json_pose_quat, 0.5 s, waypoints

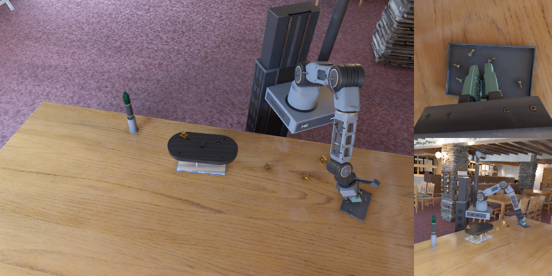R 568 -35 24, 39 47 -79, 77 -64 0, 10. Base. Camera 969 -854 1088, -63 25 -73, 35 94 1
{"arm": {"position": [0.568, -0.035, 0.024], "rotation": [0.137, -0.857, -0.400, -0.292], "gripper": 0.010}, "base": [0.000, 0.000, 0.000]}

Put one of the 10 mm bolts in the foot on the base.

{"arm": {"rotation": [0.138, -0.857, -0.401, -0.293], "gripper": 0.007}, "base": [0.000, 0.000, -0.001]}
